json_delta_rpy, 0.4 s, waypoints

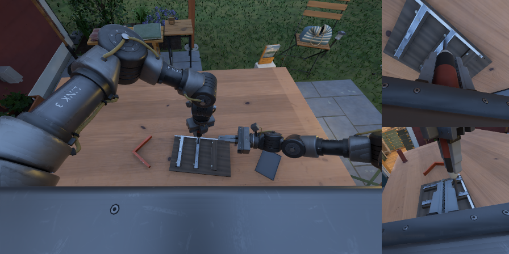R 402 -138 159, 17 96 -20, 99 -17 0, 2. L 440 -40 145, 1 1 -100, 34 -94 0, 31. Base. Head 0 60. Camera 116 0 763, 50 0 -87, 0 -100 0

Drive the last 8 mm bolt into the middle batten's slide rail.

{"right": {"position": {"x": 0.6, "y": -0.1, "z": -0.4}, "grip": 0.00}, "left": {"position": {"x": -25.2, "y": 3.5, "z": -2.1}, "rotation": {"roll": -1.2, "pitch": -11.6, "yaw": 0.1}, "grip": 0.09}, "head": {"pan": 0.1, "tilt": -0.1}}
